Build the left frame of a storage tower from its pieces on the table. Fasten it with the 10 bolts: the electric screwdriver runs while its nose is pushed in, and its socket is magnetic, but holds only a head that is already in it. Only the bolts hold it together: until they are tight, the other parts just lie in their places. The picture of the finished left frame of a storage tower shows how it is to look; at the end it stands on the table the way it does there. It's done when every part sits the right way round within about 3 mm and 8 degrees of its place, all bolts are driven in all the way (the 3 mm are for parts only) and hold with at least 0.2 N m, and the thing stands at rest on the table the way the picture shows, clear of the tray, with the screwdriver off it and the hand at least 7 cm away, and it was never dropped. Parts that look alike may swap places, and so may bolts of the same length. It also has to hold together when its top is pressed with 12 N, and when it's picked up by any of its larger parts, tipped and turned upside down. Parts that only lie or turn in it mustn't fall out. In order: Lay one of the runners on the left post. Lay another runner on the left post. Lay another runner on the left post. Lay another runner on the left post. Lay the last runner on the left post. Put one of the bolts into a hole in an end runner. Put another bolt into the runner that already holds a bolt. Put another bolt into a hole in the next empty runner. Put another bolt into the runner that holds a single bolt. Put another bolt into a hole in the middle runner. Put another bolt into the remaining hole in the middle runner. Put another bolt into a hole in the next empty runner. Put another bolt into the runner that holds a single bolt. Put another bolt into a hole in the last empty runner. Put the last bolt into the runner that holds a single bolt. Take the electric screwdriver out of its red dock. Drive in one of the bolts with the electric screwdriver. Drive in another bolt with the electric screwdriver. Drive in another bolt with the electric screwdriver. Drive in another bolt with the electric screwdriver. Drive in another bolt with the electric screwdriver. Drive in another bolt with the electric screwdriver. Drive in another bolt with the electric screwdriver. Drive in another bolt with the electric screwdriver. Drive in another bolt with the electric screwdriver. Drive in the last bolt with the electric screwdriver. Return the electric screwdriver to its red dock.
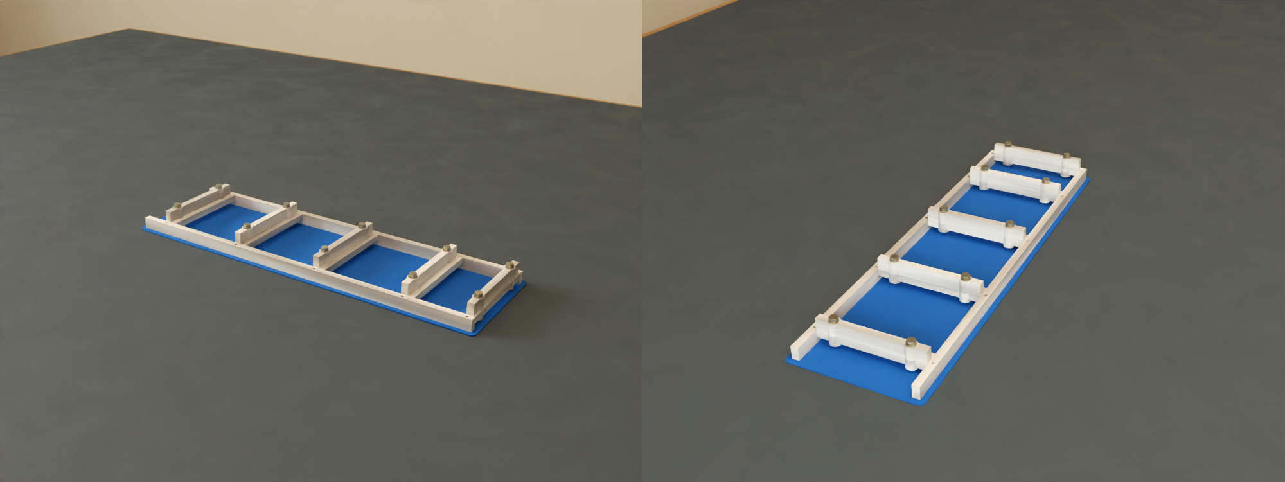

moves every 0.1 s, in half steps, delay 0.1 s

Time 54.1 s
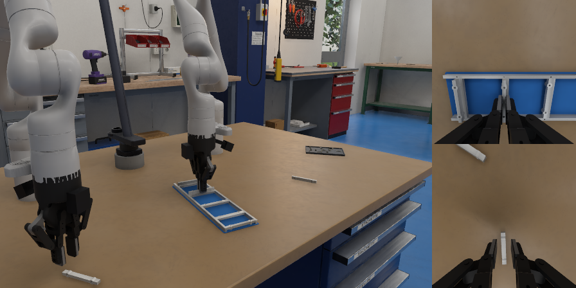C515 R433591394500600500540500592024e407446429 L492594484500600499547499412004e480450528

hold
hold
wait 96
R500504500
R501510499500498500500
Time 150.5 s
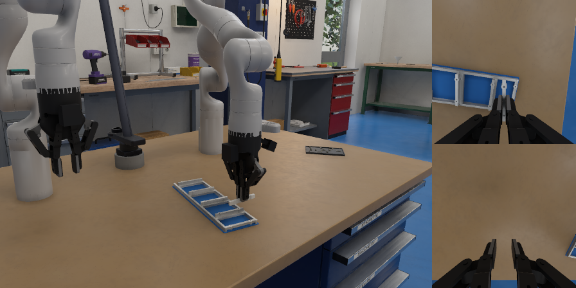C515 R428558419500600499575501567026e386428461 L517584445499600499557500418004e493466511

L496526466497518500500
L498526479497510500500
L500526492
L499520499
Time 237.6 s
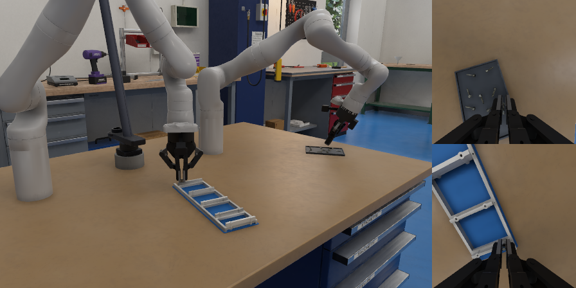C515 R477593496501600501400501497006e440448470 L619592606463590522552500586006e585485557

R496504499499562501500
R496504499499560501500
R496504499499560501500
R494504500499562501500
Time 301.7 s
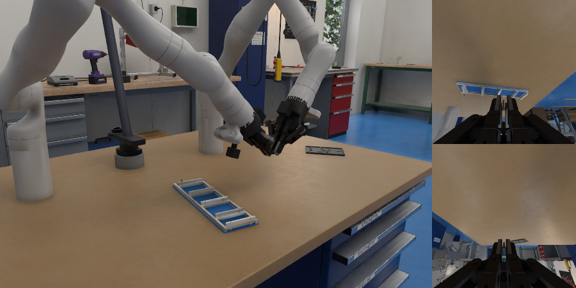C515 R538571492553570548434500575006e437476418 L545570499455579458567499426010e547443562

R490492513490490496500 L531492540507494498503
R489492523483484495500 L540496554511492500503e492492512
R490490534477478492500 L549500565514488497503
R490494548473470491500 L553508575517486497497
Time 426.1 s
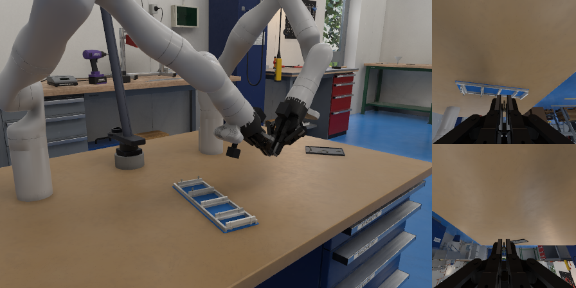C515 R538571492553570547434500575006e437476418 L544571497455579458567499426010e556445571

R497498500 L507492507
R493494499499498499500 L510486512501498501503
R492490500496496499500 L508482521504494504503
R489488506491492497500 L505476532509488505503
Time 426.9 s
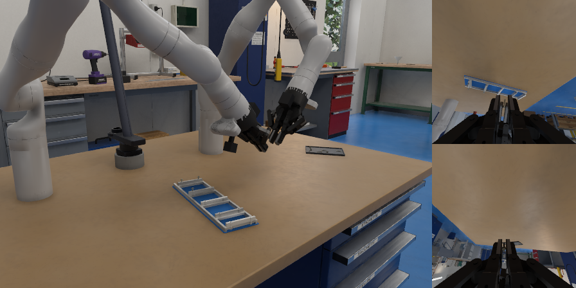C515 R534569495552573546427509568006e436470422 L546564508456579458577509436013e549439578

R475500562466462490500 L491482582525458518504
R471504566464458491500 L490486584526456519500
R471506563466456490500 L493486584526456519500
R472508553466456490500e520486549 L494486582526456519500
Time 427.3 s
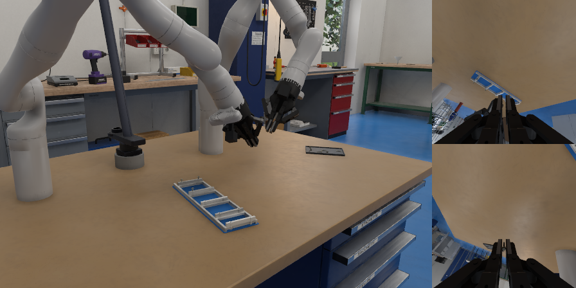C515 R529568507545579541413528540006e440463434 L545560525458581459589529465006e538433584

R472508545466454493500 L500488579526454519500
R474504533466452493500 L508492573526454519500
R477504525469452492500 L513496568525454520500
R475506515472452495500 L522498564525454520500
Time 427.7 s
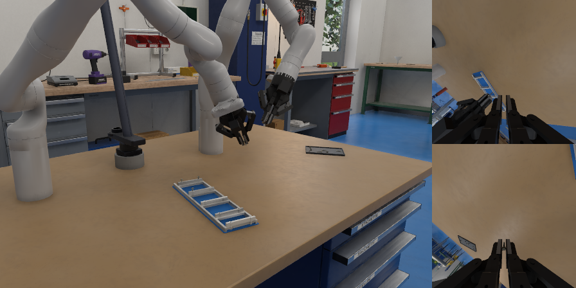C515 R523570516538586534408540500006e444461443 L545557542461583460590544503006e530430589

R476506505470450497500 L526502560526456519500
R475504501472448498500 L533506556525454518500
R473504499474448498500 L536506553523454519500
R474506498474450498500 L537506551523454519500
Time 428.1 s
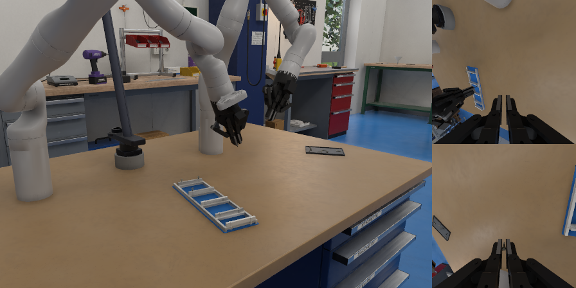C515 R518570518529592528418539458006e447463445 L550558555463584461575552541006e530430590

R474506495475448501500 L538506550525454518500
R476508488476448502500e520528494 L537508551523454516500
R478510477479450502500 L538508550522456515500
R479512467480452503500 L535508544520456516500
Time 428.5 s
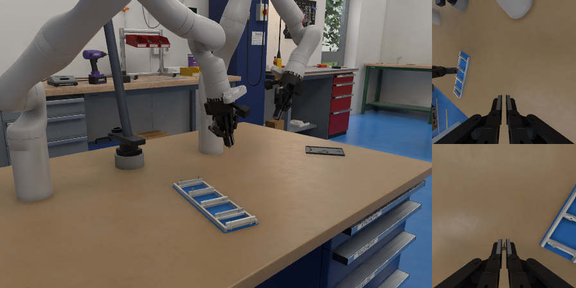C515 R513571517521596520442529424006e450467444 L558559567465586463548551572006e535431591

R480512462483452503500 L535510539520458516500
R477516451482450505500e512540464 L542514537519456515500
R475518438483448506500e517568444 L552520535520454516500
R475522433483448506500e517582439 L562528533520452516500
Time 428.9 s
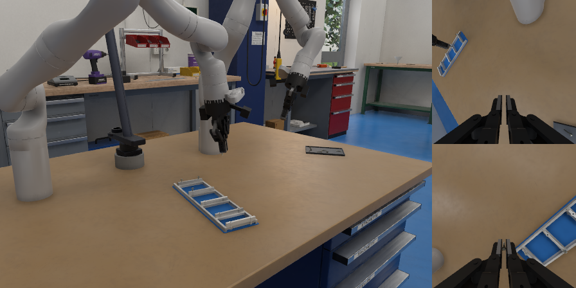C515 R508574509513598513473516405006e452473439 L566561576466587464515543589006e542434590

R475524430485450508500e514580444 L569536529520452516500
R477526437486454509500 L576544525520452516500
R481528447487460507500 L581550516520452516500e577554474
R485528461492468506500 L584552513519452515500
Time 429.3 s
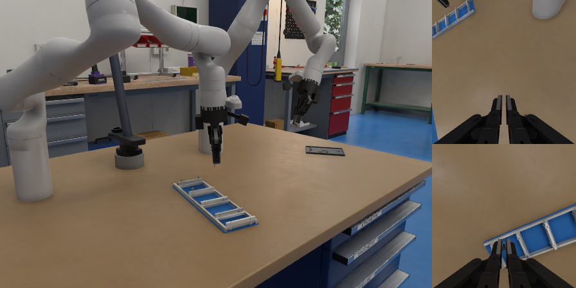C515 R503579495504600506510505401006e453488427 L581568582468588466477528593006e556442588

R488528469493478504500 L585552514519452515500
R494524480494486503500 L580552517517454514500
R497522492499492501500 L571552515514458511500
R500518497 L558548514512466508500
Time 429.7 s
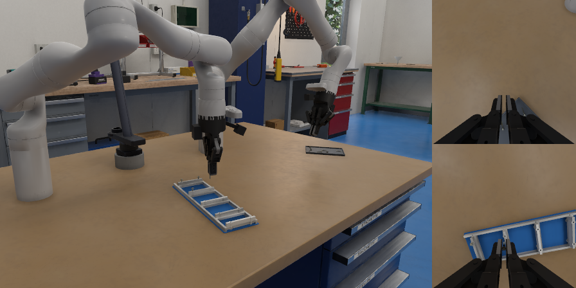C515 R501584489500600501528501404006e453491425 L598579586469589467443511582006e572456584

R501512499 L544542511510472507500
R501506501 L531536508507480504500
L521530504506488503500
L513522501503494500500
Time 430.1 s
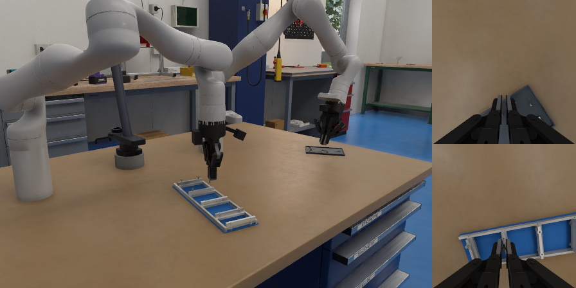C515 R501587488500600501529501404006e454493424 L608588588471590467427501568006e581466583

L506516500
hold
L500504500500500500500
hold
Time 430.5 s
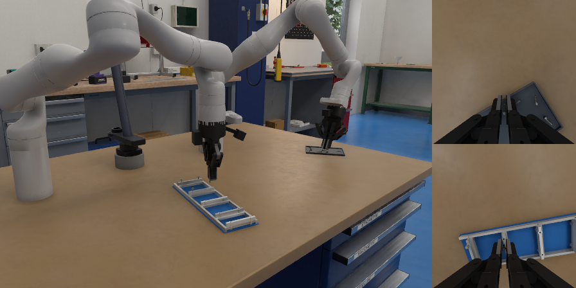C515 R501587488500600501529501404006e454493425 L610592588471590468425500566006e583469583

L500500500
hold
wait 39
R500502500
R500506500
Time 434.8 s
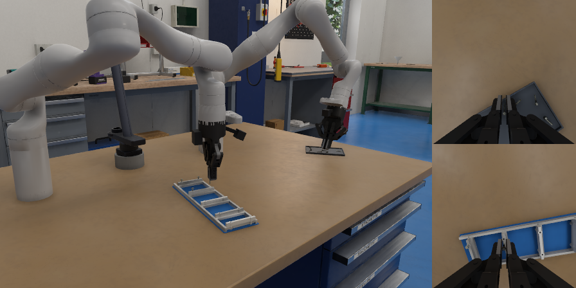C515 R501587488500600501529501404006e454493425 L610592588471590468425500566006e583469583

R499512501
R499512501
R500510500
R500506500
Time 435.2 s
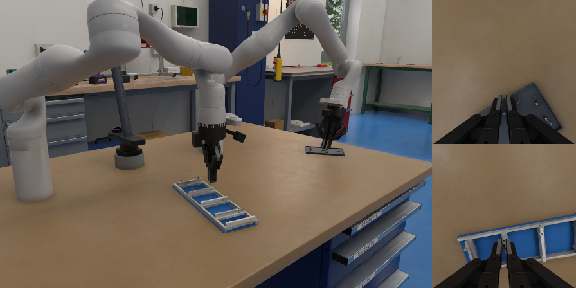C515 R501589489500600501529501404006e454494425 L610592588471590468425500566006e583469583

R500506500
R500504500
R500504500
R500502500
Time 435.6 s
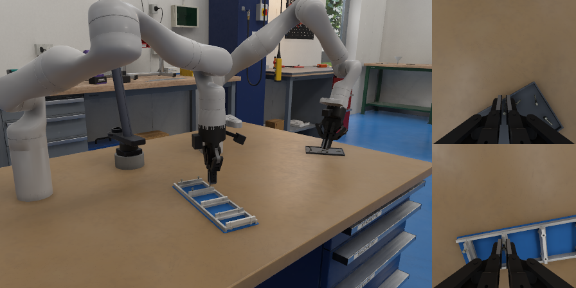C515 R501590489500600501529501404006e455494425 L610592588471590468425500566006e583469583

hold
hold
hold
hold
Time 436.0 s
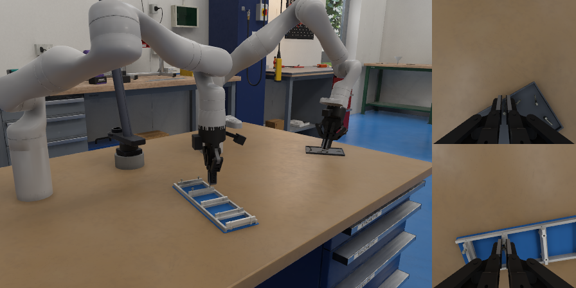C515 R501591489500600501529501404006e455495425 L610592588471590468425500566006e583469583

hold
hold
hold
hold
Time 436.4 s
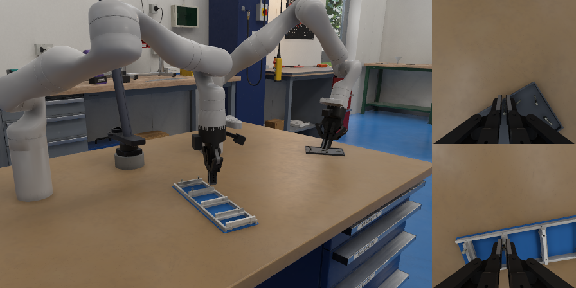C515 R501591489500600501529501404006e455495425 L610592588471590468425500566006e583469583

hold
hold
hold
hold
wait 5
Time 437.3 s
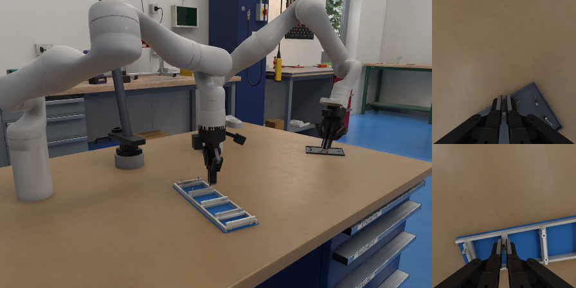C515 R501590489500600501529501404006e455495425 L610592588471590468425500566006e583469583

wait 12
R500502500
R500504500
R500508500
R500508500
R500506500
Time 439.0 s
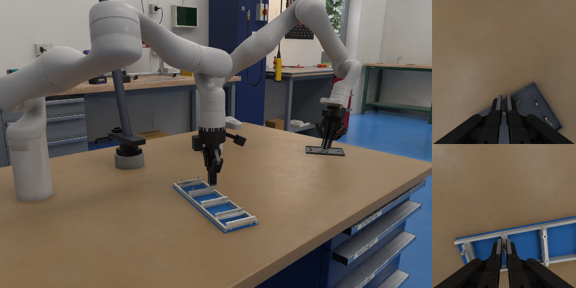C515 R501591489500600501529501404006e455495425 L610592588471590468425500566006e583469583

R500504500
R500506500
hold
R500504500
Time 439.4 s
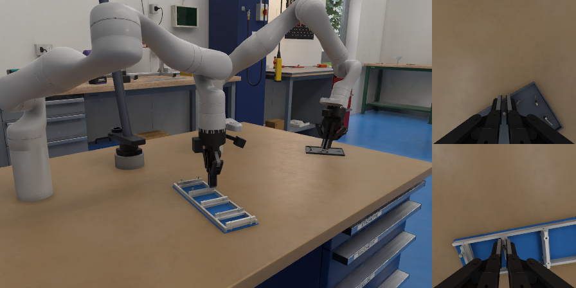C515 R501593489500600501529501404006e455496425 L610592588471590468425500566006e583469583

hold
hold
hold
hold
hold
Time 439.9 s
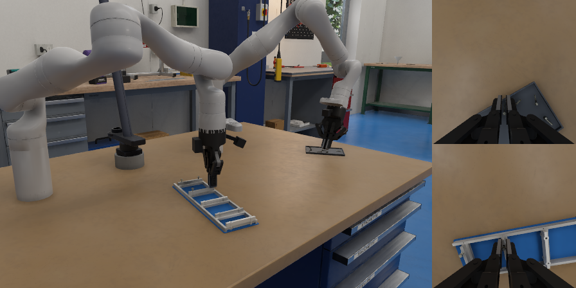C515 R501593489500600501529501404006e455496425 L610592588471590468425500566006e583469583

hold
hold
hold
hold
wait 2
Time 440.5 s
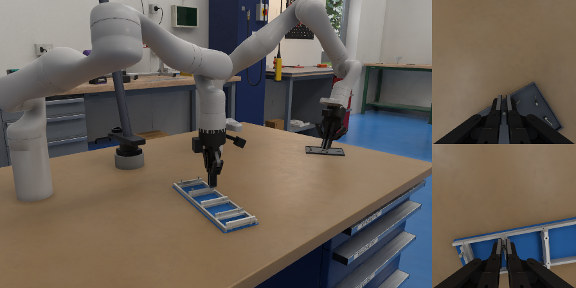C515 R501593489500600501529501404006e455496425 L610592588471590468425500566006e583469583

hold
hold
hold
hold
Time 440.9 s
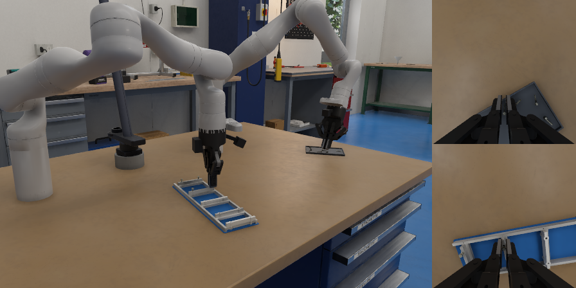C515 R501593489500600501529501404006e455496425 L610592588471590468425500566006e583469583

hold
hold
hold
hold
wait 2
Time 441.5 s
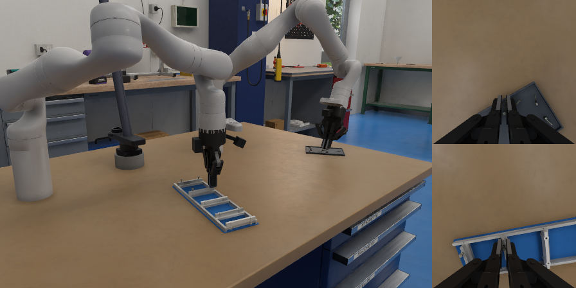C515 R501593489500600501529501404006e455496425 L610592588471590468425500566006e583469583

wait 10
R499504499500510500500
R500504497500524500500
R500506497500540500500e495468511
R498506496500552500500e491436530
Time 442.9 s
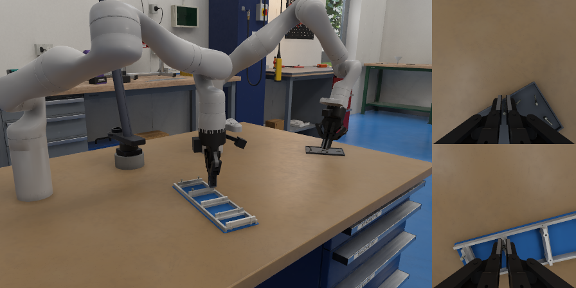C515 R501593488500600501517501402006e455495425 L610592588471590468425500566006e583469583

R498506496500558500500e487418546
R498506496500562500500e486416556
R498504496500562500500e488422560
R497504494500560500500e492444550
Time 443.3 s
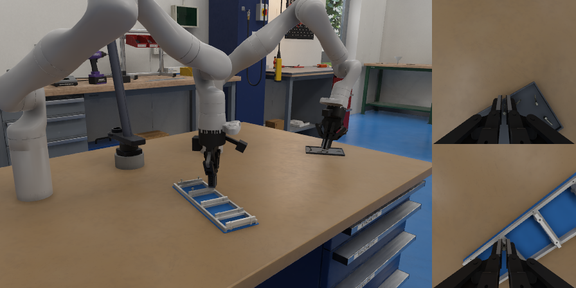C515 R501593487500600502474502403006e452479433 L610592588471590468425500566006e583469583

R497504494499558501500
R497504494497558500500
R497504494497560500500
R497504494500560500500
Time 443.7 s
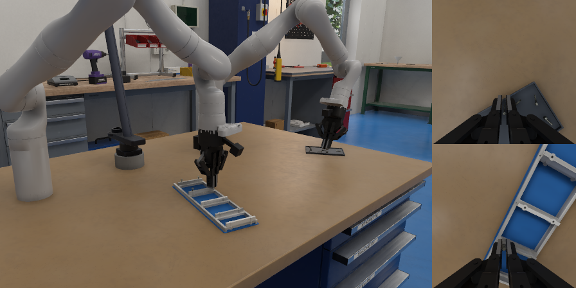C515 R500593486501600501436501423006e451470441 L610592588471590468425500566006e583468583

R496504496500560500500
R496504496499562501500
R494504497499562501500
R494504497500562500500
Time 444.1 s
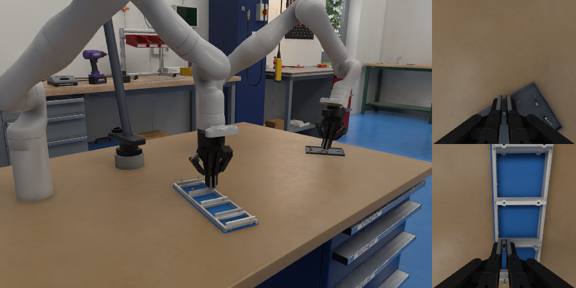C515 R500593485501600501409501459006e450466446 L610592588471590468425500566006e583469583

R494504497499560499500
R493504499499560501500
R494504500499562501500
R494504500499562501500
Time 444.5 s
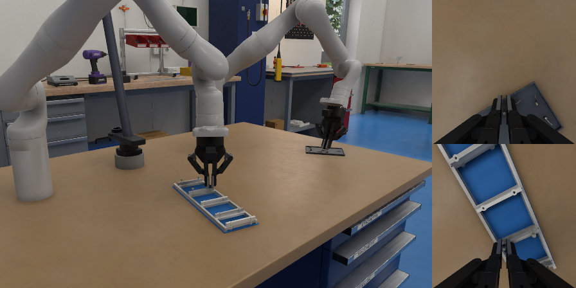C515 R498593485501600500400501503006e449462451 L610592588471590468425500566006e583469583

R494504500499560501500
R494504500499560501500
R496504502500562500500
R496504502500562500500
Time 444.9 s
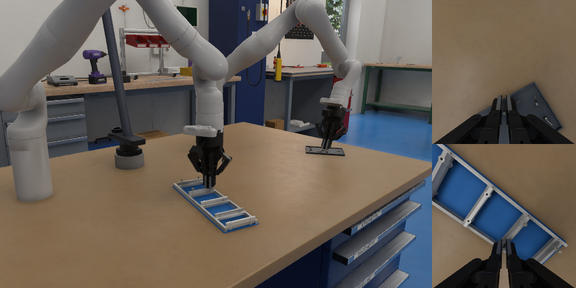C515 R497593485501600499411501546006e448459456 L610592588471590468425500566006e583469583

R494504503499560501500
R496504504499560501500
R496504504500562500500
R496504504500562500500e501496520
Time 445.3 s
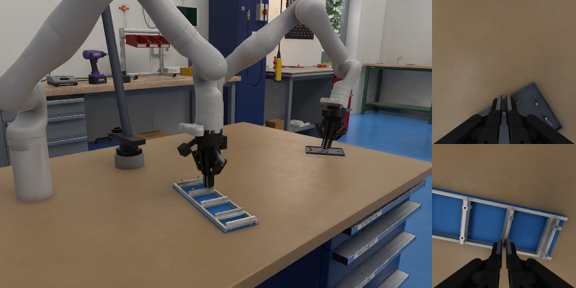C515 R496593486501600499436501577006e448457462 L610592588471590468425500566006e583469583

R496504504500560500500
R497504506500560503500
R499504504501562501500
R499504504500562500500
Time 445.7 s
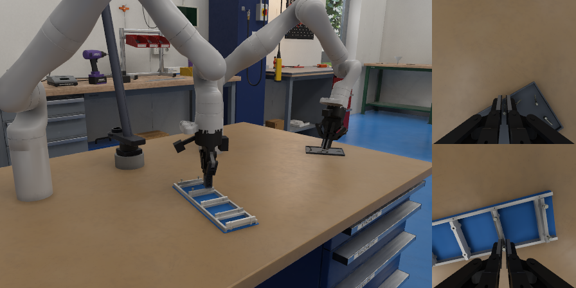C515 R495593487500600499482501598006e447455467 L610592588471590468425500566006e583469583

R499504504500560500500
R499504504499560501500
R500504503500562500500
R500504503500562500500
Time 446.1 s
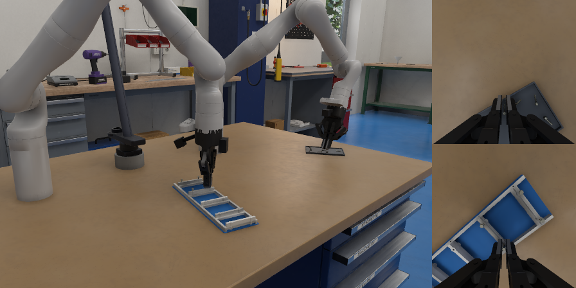C515 R495593489500600499527501596006e447454472 L610592588471590468425500566006e583469583

R500504503500562500500
R502504504499560501500
R502502504499560501500
R503502503500562500500
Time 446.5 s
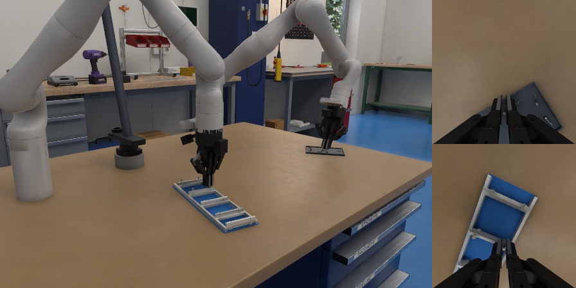C515 R496593490499600499566501575006e447453478 L610592588471590468425500566006e583469583

R503502503500562500500
R503502503500560500500
R504504501500560500500
R504504501500562500500
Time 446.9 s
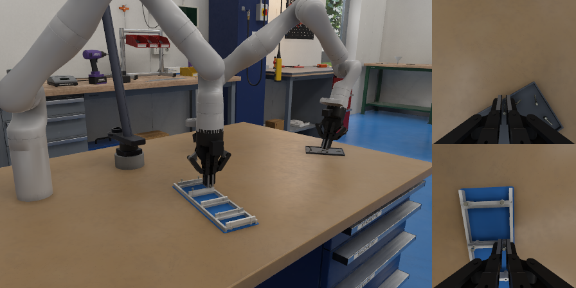C515 R497593490499600500592501538006e447453484 L610592588471590468425500566006e583469583

R504504501500562500500
R503504500500560500500
R503504500500560500500
R503504500499562501500
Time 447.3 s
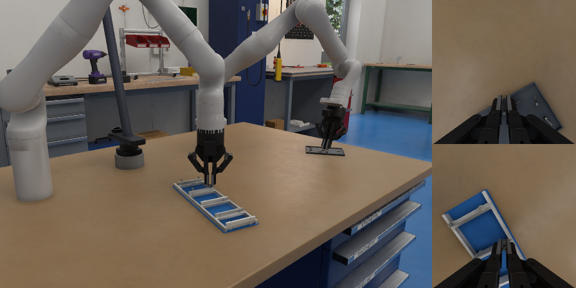C515 R498593491499600501600501494006e447453489 L610592588471590468425500566006e583469583

R503504500499562501500
R503504500500560500500
R503504500500560500500
R503504497500560500500
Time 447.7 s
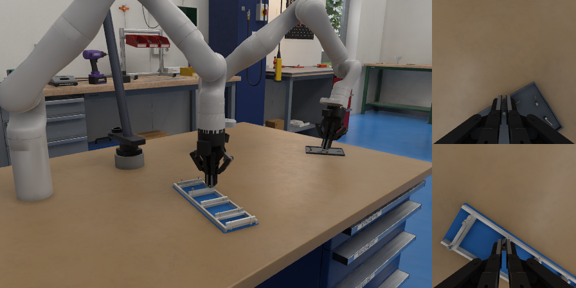C515 R500593490499600501587501451006e447453495 L610592588471590468425500566006e583469583

R501504499500560500500
R501504499499562499500
R501502499499562501500
R503502497499560501500
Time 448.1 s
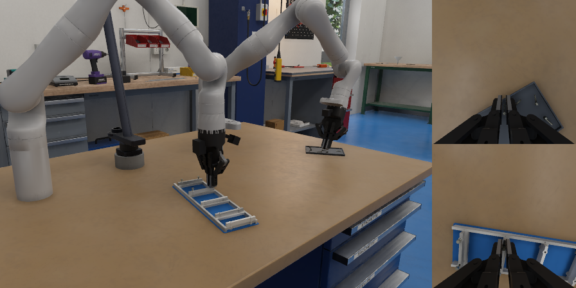C515 R500593489500600501556501417006e447454500 L610592588471590468425500566006e583469583

R501502496500560500500
R501502496500560500500
R501500496500562500500
R500500497499562501500e501508523
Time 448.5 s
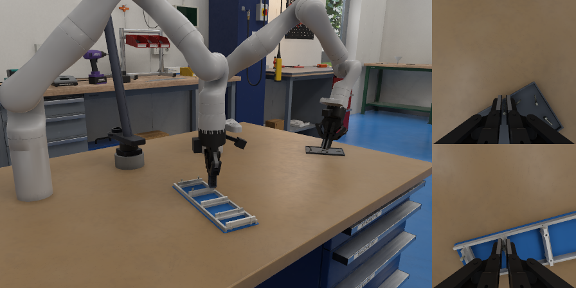C515 R501593488500600502515502401006e447456506 L610592588471590468425500566006e583469583

R500500497499552501500
R500500497500540500500e501508523
R499500499500524500500
hold
